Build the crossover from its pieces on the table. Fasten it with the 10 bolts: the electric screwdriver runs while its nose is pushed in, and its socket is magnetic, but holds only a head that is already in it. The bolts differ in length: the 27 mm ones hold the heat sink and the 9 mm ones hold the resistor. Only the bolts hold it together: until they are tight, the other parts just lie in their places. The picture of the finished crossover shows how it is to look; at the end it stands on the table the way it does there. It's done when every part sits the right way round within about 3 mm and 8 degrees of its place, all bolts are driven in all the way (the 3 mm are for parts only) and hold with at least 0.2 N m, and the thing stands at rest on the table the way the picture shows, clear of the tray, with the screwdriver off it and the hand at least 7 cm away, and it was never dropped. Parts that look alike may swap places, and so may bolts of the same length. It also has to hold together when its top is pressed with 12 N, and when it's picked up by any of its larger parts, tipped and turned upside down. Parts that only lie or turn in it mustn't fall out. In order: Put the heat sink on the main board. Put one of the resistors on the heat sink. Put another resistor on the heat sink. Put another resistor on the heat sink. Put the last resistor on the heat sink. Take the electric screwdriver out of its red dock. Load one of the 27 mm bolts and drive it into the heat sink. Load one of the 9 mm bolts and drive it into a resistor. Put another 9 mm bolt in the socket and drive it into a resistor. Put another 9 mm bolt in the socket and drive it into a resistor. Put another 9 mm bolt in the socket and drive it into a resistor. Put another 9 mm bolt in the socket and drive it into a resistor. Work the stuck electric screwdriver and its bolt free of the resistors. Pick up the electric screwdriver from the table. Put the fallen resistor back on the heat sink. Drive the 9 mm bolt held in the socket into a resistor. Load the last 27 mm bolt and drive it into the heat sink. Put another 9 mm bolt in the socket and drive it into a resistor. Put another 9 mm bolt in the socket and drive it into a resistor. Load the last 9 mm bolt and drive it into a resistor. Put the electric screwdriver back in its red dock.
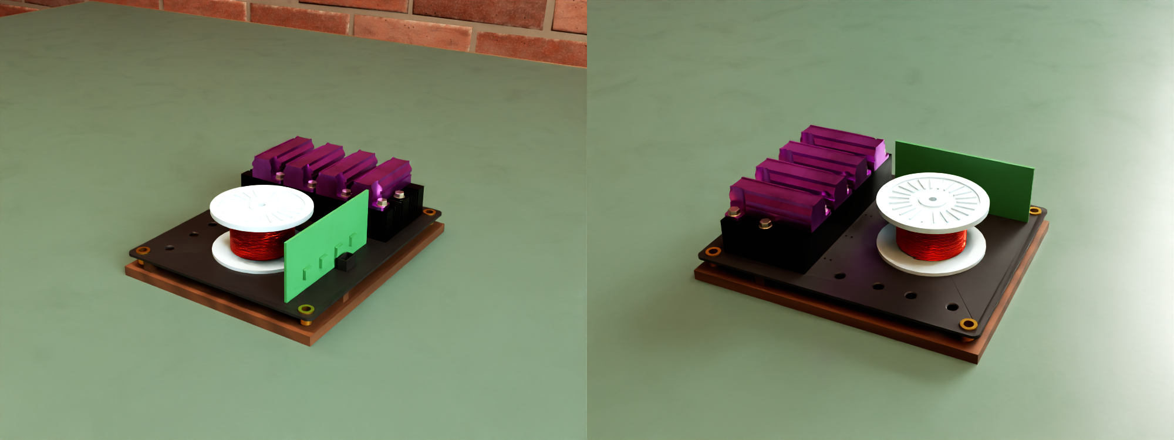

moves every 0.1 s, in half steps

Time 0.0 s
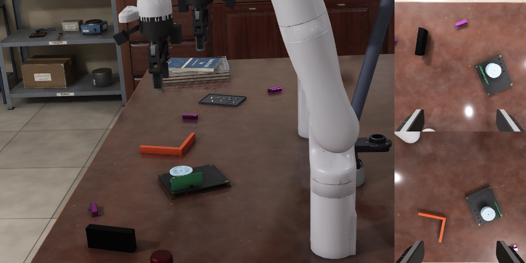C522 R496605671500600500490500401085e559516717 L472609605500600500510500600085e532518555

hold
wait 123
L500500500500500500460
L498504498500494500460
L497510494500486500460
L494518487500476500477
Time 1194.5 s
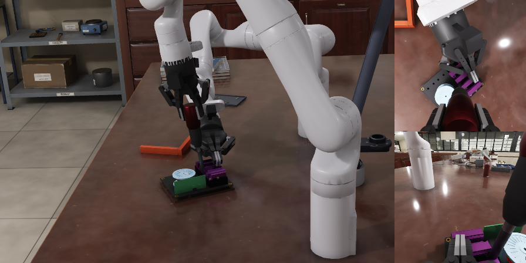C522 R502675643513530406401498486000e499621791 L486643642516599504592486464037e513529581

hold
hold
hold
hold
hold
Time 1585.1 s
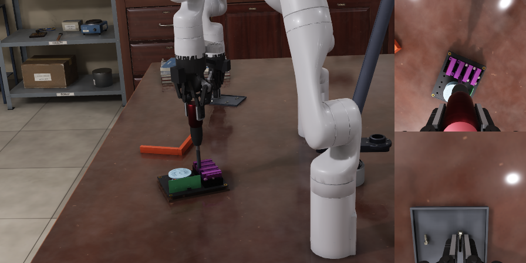C522 R505687815500600500542500591007e524545771 L489641641501600500563500423037e544525599

hold
hold
hold
hold
hold
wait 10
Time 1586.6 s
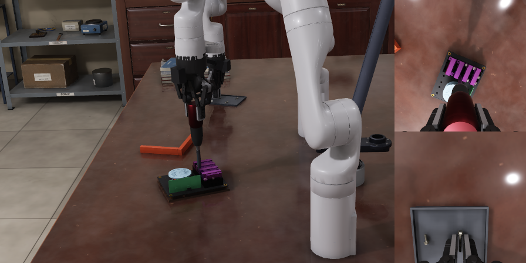C522 R505687815500600500542500591007e524545771 L489641641500600500563500423037e544525598

hold
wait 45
L500502498
L502504498
L502506498
L504508499
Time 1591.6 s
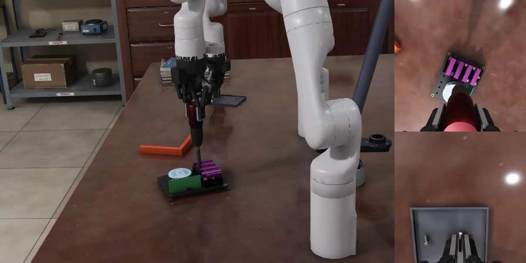C522 R505687815500600500542500591007e524545771 L489641641500600501563500423037e544525598

L504508499
L504510497
L502510498
L502510498
hold
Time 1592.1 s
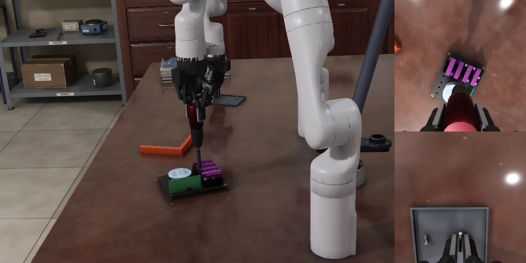C522 R505687815500600500542500591007e524545771 L489642641500600501563501423037e545525598

L504510497
hold
hold
hold
hold
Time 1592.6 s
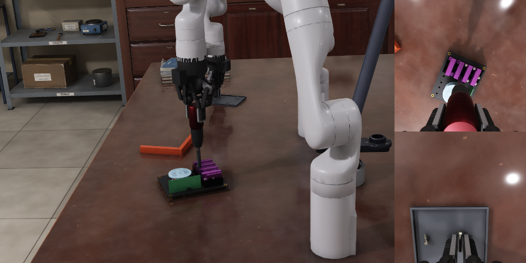C522 R505687815500600500542500591007e524545771 L489642641500600501563501423037e545525598

L502506500
L500500500
L500498500
L500498500
hold
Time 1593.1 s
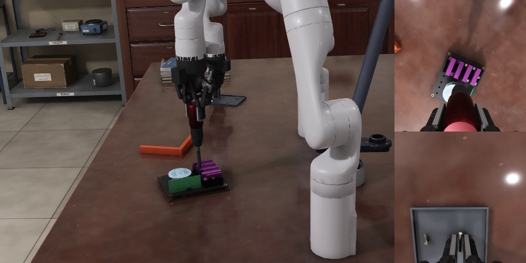C522 R505687815500600500542500591007e524545771 L489642641500600501563500423037e545525598

hold
hold
hold
hold
hold
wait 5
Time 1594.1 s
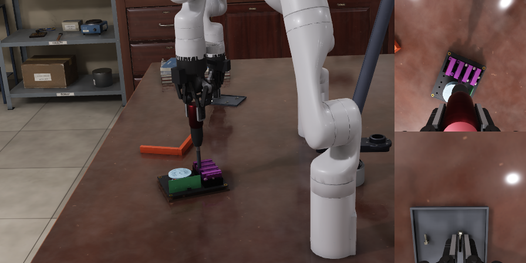C522 R505687815500600500542500591007e524545771 L489642641500600501563500423037e545525598

hold
hold
hold
hold
hold
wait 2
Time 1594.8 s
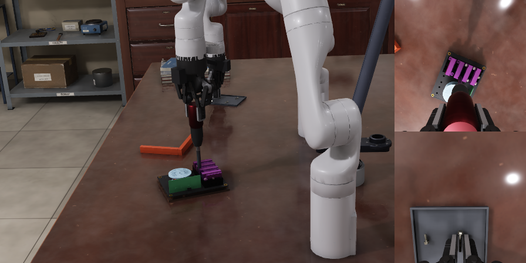C522 R505687815500600500542500591007e524545771 L489642641500600501563500423037e545525598

hold
hold
hold
hold
hold
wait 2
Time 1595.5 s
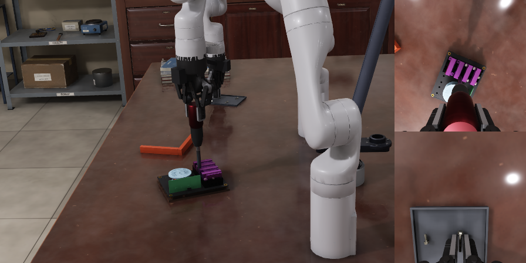C522 R505687815500600500542500591007e524545771 L489642641500600501563500423037e545525598

hold
hold
hold
hold
hold
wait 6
